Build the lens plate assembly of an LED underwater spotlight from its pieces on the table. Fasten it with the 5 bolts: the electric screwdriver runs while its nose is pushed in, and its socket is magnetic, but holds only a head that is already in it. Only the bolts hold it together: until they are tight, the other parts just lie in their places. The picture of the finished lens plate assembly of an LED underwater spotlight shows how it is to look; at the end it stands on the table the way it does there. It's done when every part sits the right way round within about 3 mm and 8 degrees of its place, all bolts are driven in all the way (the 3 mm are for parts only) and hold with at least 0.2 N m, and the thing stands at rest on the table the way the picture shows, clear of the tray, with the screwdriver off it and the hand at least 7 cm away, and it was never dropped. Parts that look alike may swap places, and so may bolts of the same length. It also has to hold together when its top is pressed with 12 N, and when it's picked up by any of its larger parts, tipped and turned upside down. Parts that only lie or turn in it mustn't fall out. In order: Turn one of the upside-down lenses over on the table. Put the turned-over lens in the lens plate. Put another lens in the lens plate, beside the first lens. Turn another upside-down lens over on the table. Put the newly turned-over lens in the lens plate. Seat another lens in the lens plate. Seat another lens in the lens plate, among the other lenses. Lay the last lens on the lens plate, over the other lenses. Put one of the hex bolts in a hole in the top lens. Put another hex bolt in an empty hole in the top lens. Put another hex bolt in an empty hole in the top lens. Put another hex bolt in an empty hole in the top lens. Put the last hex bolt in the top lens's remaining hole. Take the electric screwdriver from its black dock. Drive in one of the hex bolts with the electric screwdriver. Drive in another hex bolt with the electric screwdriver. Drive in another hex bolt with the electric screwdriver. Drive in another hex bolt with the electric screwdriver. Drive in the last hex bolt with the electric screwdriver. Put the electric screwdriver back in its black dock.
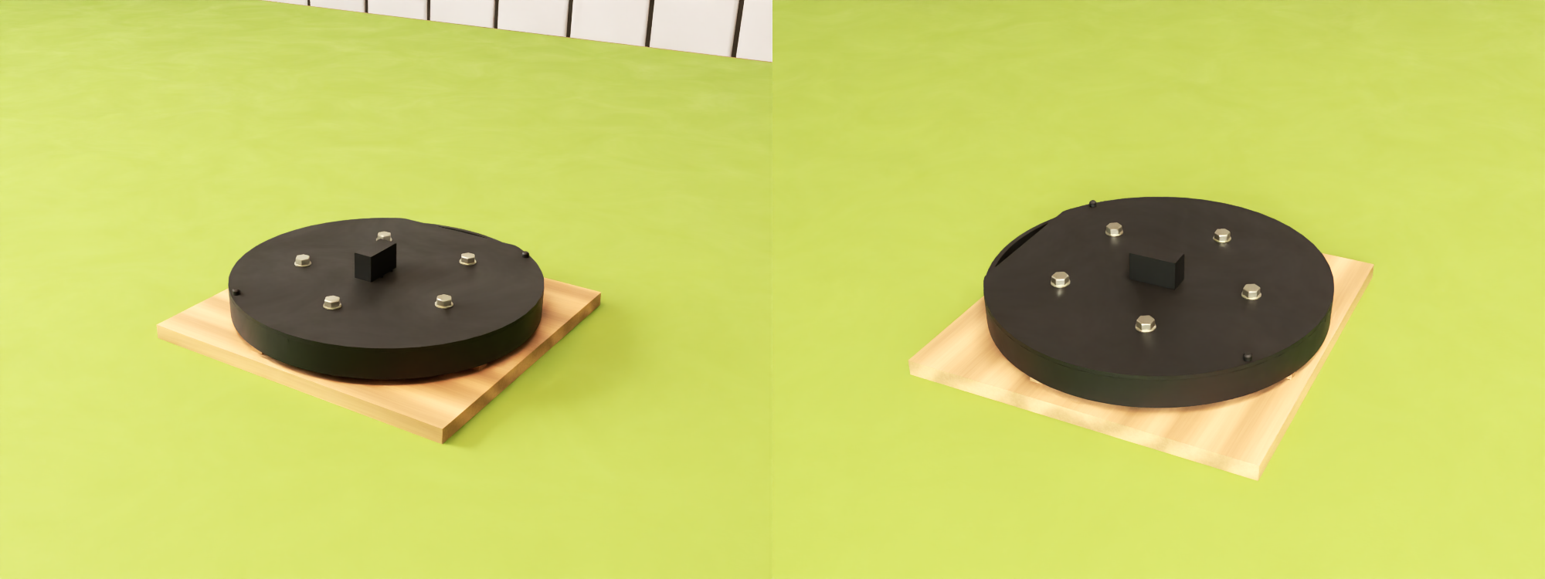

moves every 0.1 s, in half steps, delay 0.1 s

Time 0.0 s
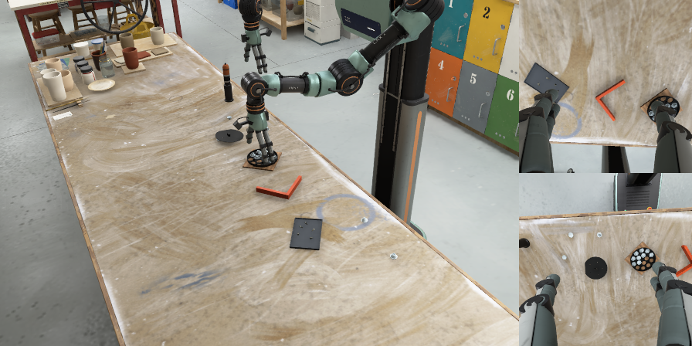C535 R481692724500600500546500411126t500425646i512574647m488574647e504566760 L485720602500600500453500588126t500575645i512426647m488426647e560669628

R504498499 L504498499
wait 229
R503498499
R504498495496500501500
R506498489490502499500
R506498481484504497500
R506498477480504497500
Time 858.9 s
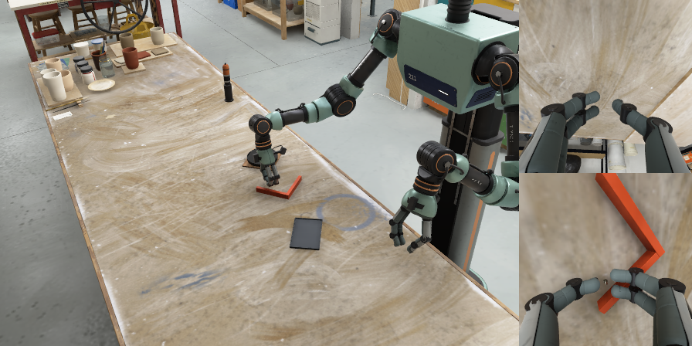C535 R492771623510597477536475410012t500485629i512514631m488514630e561707663 L579720481473593474562496421017t500518646i512484646m488484646e661707511

R504508501496514501500
R502510501
R502510501
R502508501500500500500
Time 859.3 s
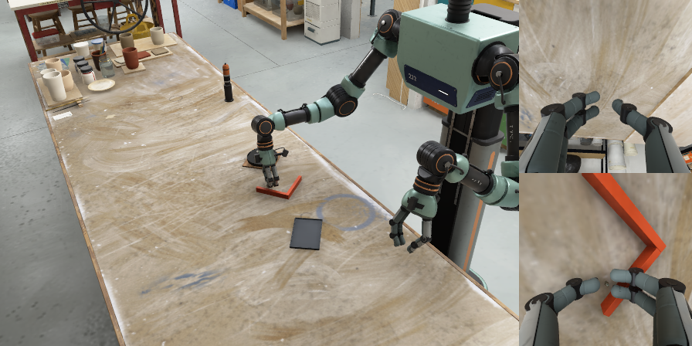C535 R493773623508596474528473408012t500485629i512514631m488514630e563708665 L579720481473593474562496421017t500518646i512484646m488484646e661707511

R501504503
R502502501
R502502501
Rm500500501
hold
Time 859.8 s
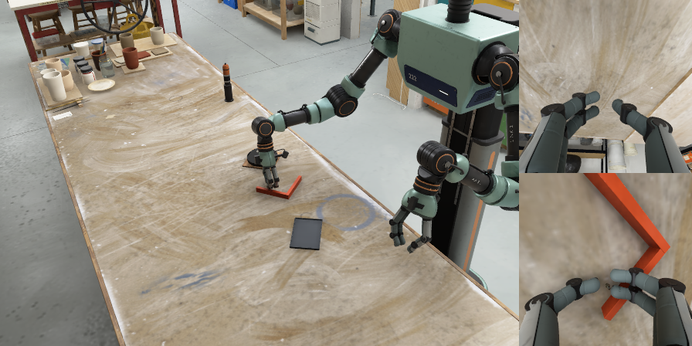C535 R493774623508596474528473408012t500485629i512514631m488514630e563708665 L579720481473593474562496421017t500518646i512484646m488484646e661707511

hold
hold
hold
hold
Rm500501502
hold
hold
hold
hold
hold
hold
hold
hold
hold
hold
hold
Rm500502501
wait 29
Rm500501500
hold
hold
Rm500501501
hold
hold
hold
Rm500501502
hold
hold
hold
hold
hold
hold
hold
hold
hold
hold
hold
hold
hold
Rm500502501
hold
hold
hold
hold
hold
hold
hold
hold
hold
hold
hold
Rm500501501
hold
hold
hold
hold
hold
hold
hold
hold
hold
hold
hold
hold
R501500503
hold
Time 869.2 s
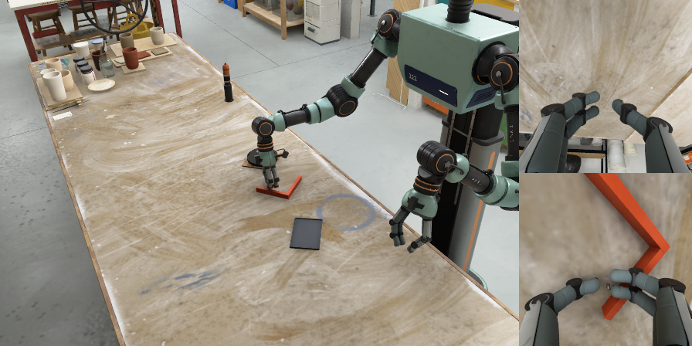C535 R493774623508596474528472408012t500485629i512514631m488514631e563708665 L579720481473593474562496421017t500518646i512484646m488484646e661707511

R501500503
R501500503
hold
R501500503
R501498504
hold
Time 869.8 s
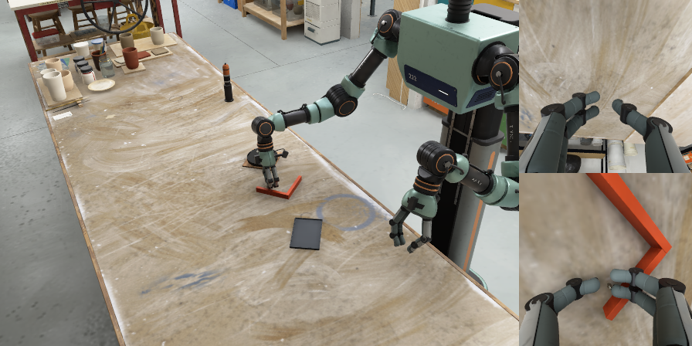C535 R493774624508596474528473408012t500485629i512514631m488515631e563708665 L579720481473593474562496421017t500518646i512484646m488484646e661707511

Rm500499500
R501496503m500499499
hold
R501498504
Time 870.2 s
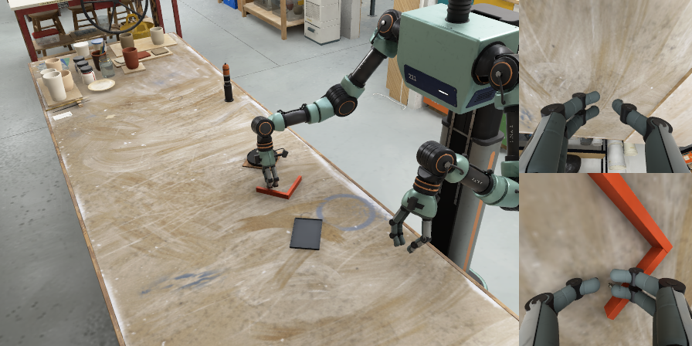C535 R492774624508596474528473408012t500485629i512514631m488514631e563708665 L579720481473593474562496421017t500518646i512484646m488484646e661707511

hold
hold
R499498502
hold
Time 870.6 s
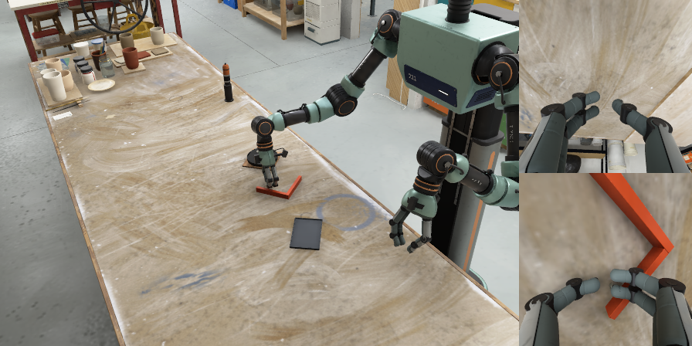C535 R492774625508596474528473408012t500485629i512514631m488514631e563708666 L579720481473593474562496421017t500518646i512484646m488484646e661707511

R501498504
R501498504
R501498504
R501498504
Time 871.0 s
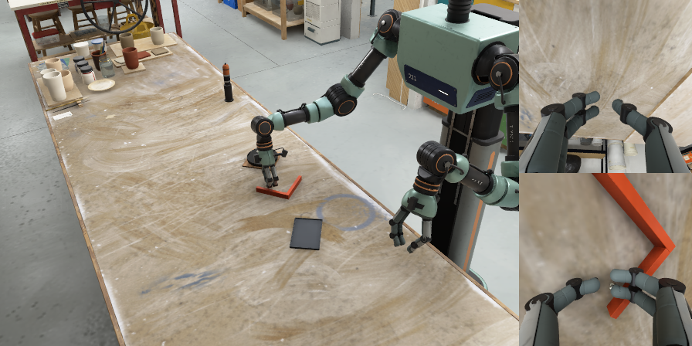C535 R492774625508596474528473408012t500485629i512514631m488514631e563708666 L579720481473593474562496421017t500518646i512484646m488484646e661707511

R501498504
hold
R501498503
hold
R501498503
R501496503
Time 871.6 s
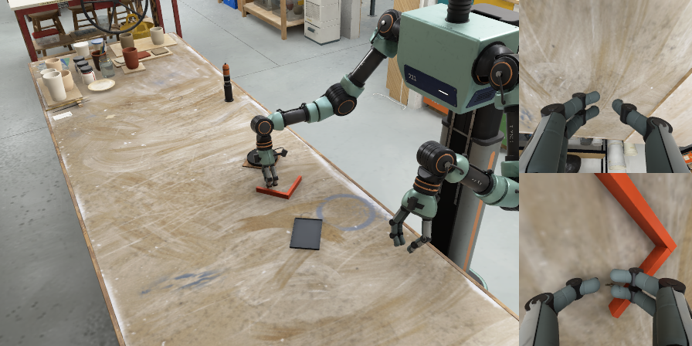C535 R492774626508596474528473408012t500485629i512514631m488514631e562708666 L579720481473593474562496421017t500518646i512484646m488484646e661707511

R501492504
R501490503
R501488503
R502488501504500501500
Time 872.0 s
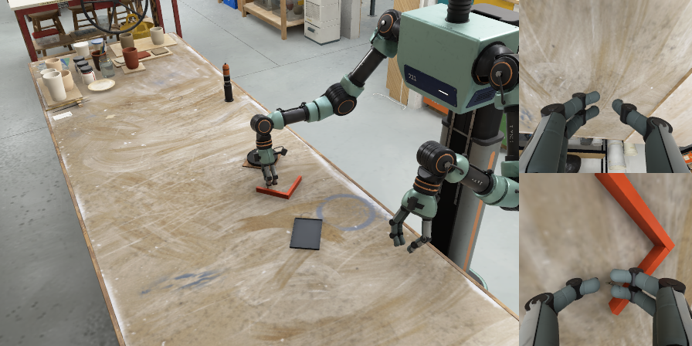C535 R492773626508596474528473408012t500485629i512514631m488514631e562708667 L579720481473593474562496421017t500518646i512484646m488484646e661707511

R502488501506500502500
R503484499509500503500
R503480499515500505500
R499482496517500506500
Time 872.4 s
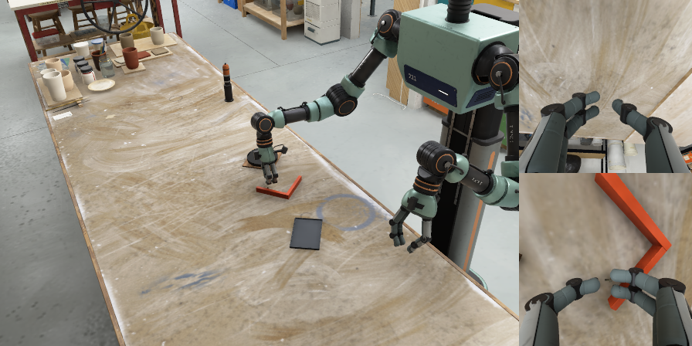C535 R492770627506598479528478407012t500485629i512514631m488514631e563708666 L579720481473593474562496421017t500518646i512484646m488484646e661707511

R496486494518500504500
R486490491515500505500
R482496486513500504500
R478500484513500504500
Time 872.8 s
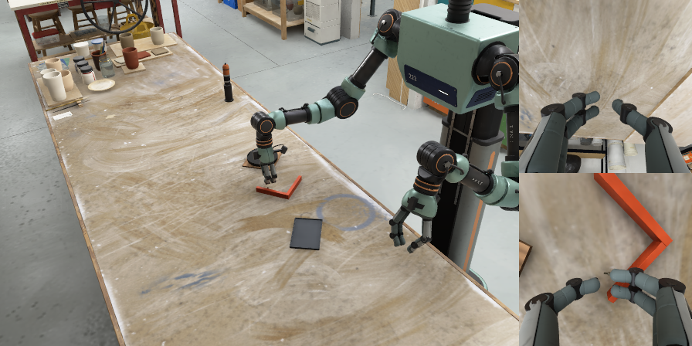C535 R490768625502600491529490405012t500485629i512514631m488514631e563708661 L579720481473593474562496421017t500518646i512484646m488484646e661707511

R478500484513500504500
R483500488511500504500
R488500492508500502500
hold
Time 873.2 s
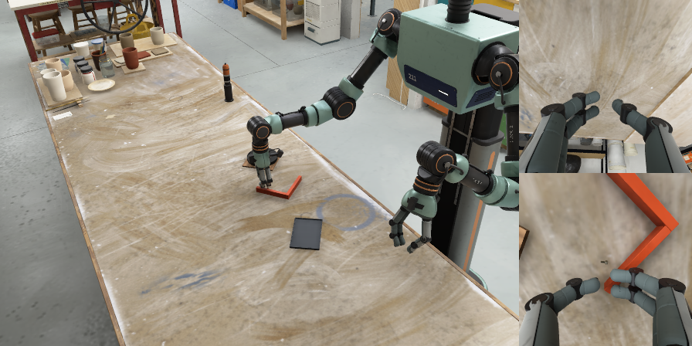C535 R485769622500600499529499404012t500485629i512514631m488514631e559705653 L579720481473593474562496421017t500518646i512484646m488484646e661707511

hold
R502498501
hold
hold
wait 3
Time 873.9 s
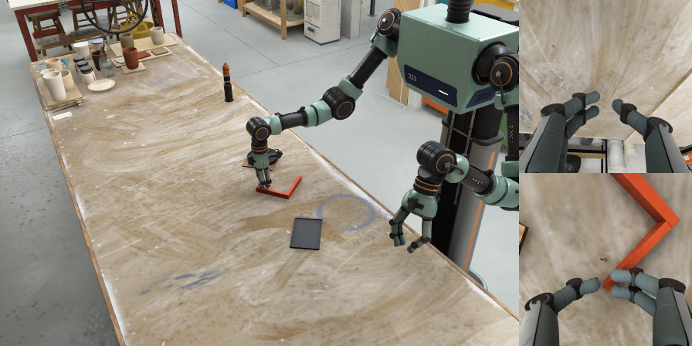C535 R485769622500600500529500404012t500485629i512514631m488514631e558704652 L579720481473593474562496421017t500518646i512484646m488484646e661707511

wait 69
R501498503502506501500
R501498503502514501500
R503498503500530500500
R507498504500548500500
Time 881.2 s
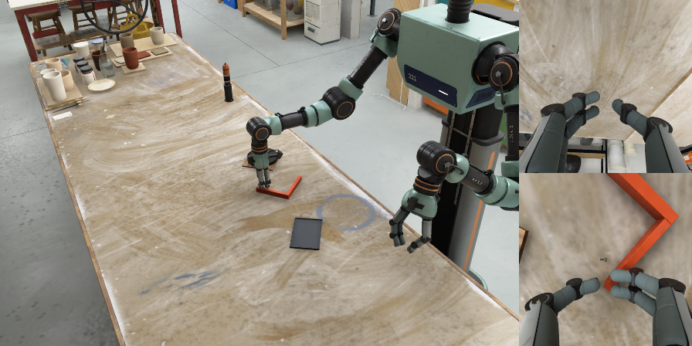C535 R485769622500600501522501403012t500485629i512514631m488514631e558704652 L579720481473593474562496421017t500518646i512484646m488484646e661707511

R509498505500560500500
R508498503499566502500
R507498504499568502500
R507500504500570500500
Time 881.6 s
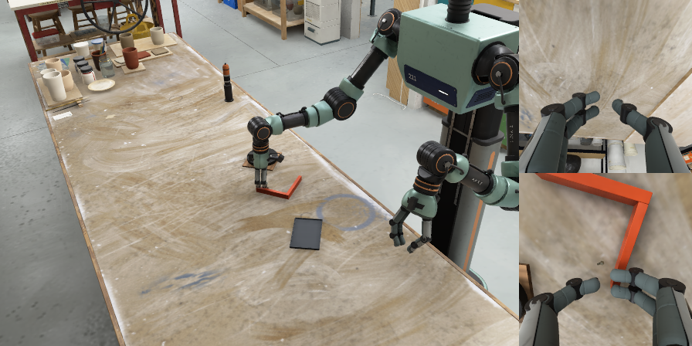C535 R486769622500600501479501402012t500485629i512514631m488514631e560705652 L579720481473593474562496421017t500518646i512484646m488484646e661707511

R507498504500570500500
R508498503500570500500
R507498504500570500500
R507498504500570500500
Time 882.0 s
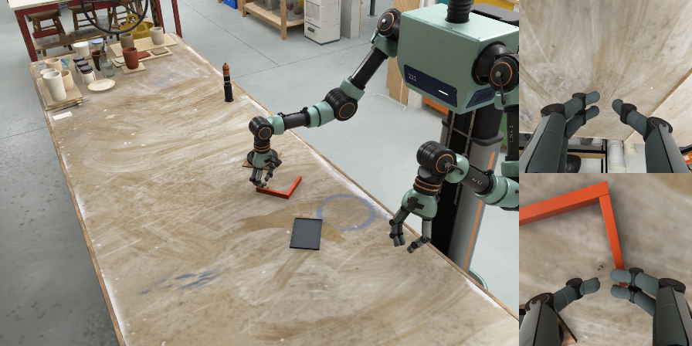C535 R487769623500600501435501424012t500485629i512514631m488514631e561706653 L579720481473593474562496421017t500518646i512484646m488484646e661707511

R507498504500570500500
R509498503500570500500
R508498503500570500500
R508498503500568500500
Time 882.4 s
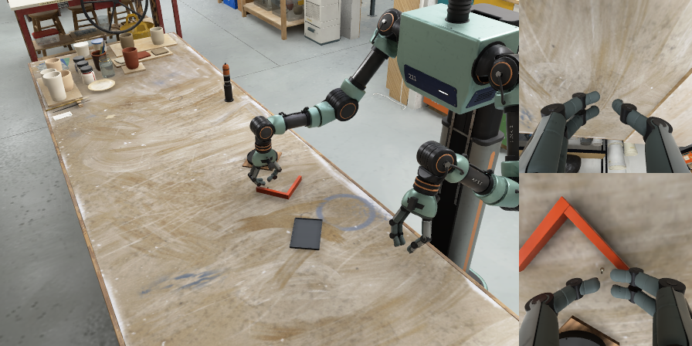C535 R489769623501600501407501464012t500485629i512514631m488514631e562707654 L579720481473593474562496421017t500518646i512484646m488484646e661707511

R508498503499570502500
R507498504499570502500
R507500504500566500500
R507504504500560500500
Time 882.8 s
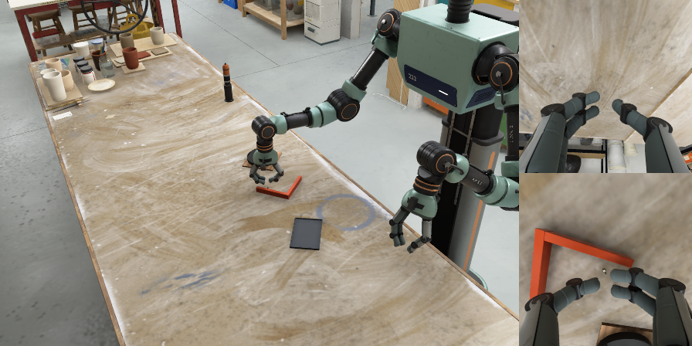C535 R490769624500600500401500513012t500485629i512514631m488514631e563708655 L579720481473593474562496421017t500518646i512484646m488484646e661707511

R505508504500546500500
R501512503500528500500
R502512501498514499500
R502510501
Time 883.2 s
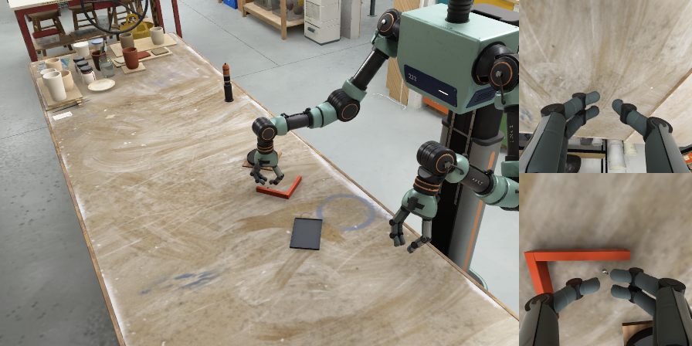C535 R490771624501600500409501541012t500485629i512514631m488514631e563708655 L579720481473593474562496421017t500518646i512484646m488484646e661707511

R502506501
hold
hold
hold
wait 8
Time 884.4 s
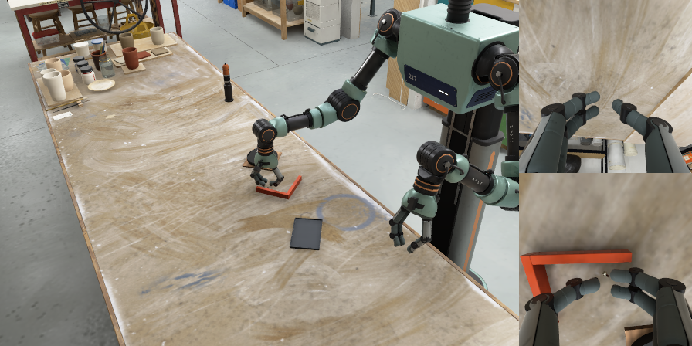C535 R490772624501600500409501541012t500485629i512514631m488514631e563708655 L579720481473593474562496421017t500518646i512484646m488484646e661707511

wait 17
R501500503
R501506503
R503512503
R504516501
R502514501
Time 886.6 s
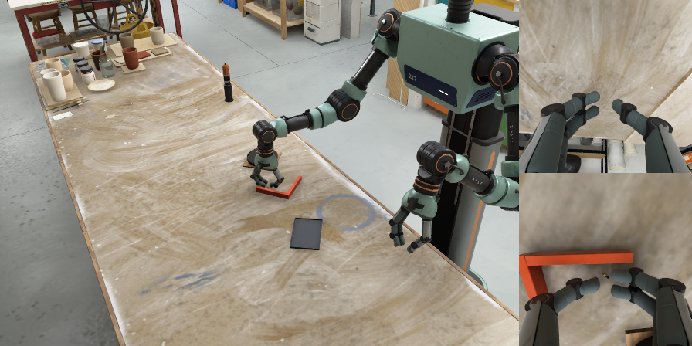C535 R490774624501600500409501541012t500485629i512514631m488514631e563708655 L579720481473593474562496421017t500518646i512484646m488484646e661707511

R502510501
hold
hold
hold
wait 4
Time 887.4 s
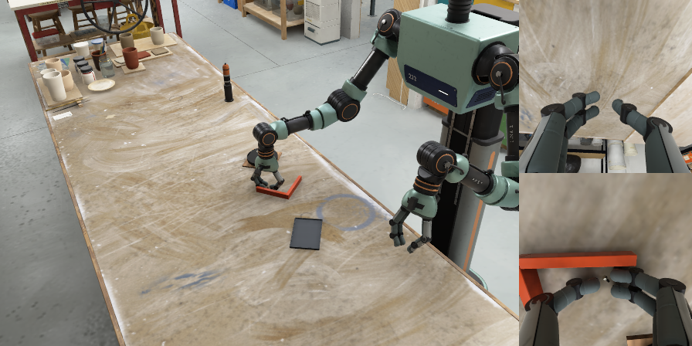C535 R491776624501600500409501541012t500485629i512514630m488514631e563708654 L579720481473593474562496421017t500518646i512484646m488484646e661707511

hold
hold
hold
hold
hold
hold
hold
Rm500501501
hold
hold
R501500503
hold
hold
hold
hold
hold
hold
hold
hold
hold
hold
hold
Ri500500501
hold
hold
hold
hold
hold
hold
hold
hold
hold
Ri500501500
hold
hold
hold
hold
hold
hold
hold
hold
hold
hold
hold
hold
hold
Ri500500501
hold
hold
hold
hold
hold
hold
hold
hold
hold
hold
hold
hold
Ri500501500
hold
hold
hold
hold
hold
hold
hold
hold
hold
hold
Ri500500501
hold
R501498503
hold
hold
Rm500501500
hold
hold
Rm500499500
Rm500499500
Ri500501500
hold
hold
hold
hold
hold
hold
hold
hold
hold
Rm500501500
hold
hold
Ri500500499
hold
Ri500499500m500499500
Ri500500501
hold
hold
hold
hold
hold
hold
hold
hold
hold
hold
hold
hold
hold
hold
hold
hold
hold
hold
hold
hold
hold
hold
hold
hold
hold
hold
hold
Ri500500499
hold
hold
Ri500500501m500501500
Ri500500501
hold
hold
hold
hold
hold
hold
hold
hold
hold
hold
hold
hold
hold
hold
hold
hold
hold
Ri500501500
hold
hold
hold
Ri500499500
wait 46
Rt500501500m500499500
Rt500505500i500495500m500495500
hold
Rt500504500i500495500m500495500
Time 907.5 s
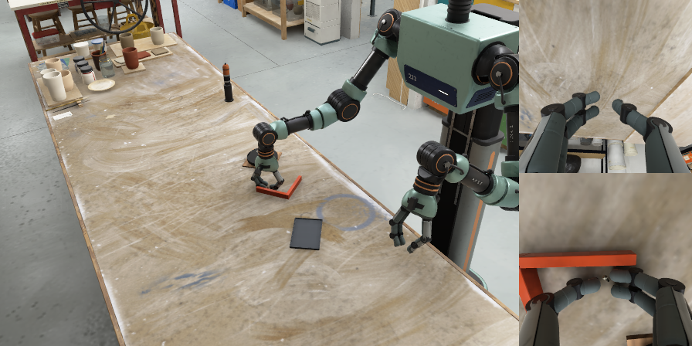C535 R490776624501600500409501541010t500486629i512513630m488513630e563708655 L579720481473593474562496421017t500518646i512484646m488484646e661707511

Rt500504500i500495500m500495500
Ri500495500m500495500
Rt500504500m500495500
Rt500499499i500500499m500500499
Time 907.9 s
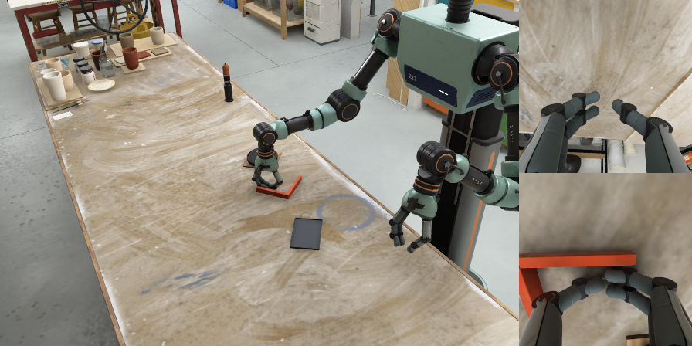C535 R490776624501600500409501541000t500491630i512507631m488507631e563708655 L579720481473593474562496421017t500518646i512484646m488484646e661707511

Rt500499499m500502500
hold
Rt500501500i500499500m500501500
R502496501
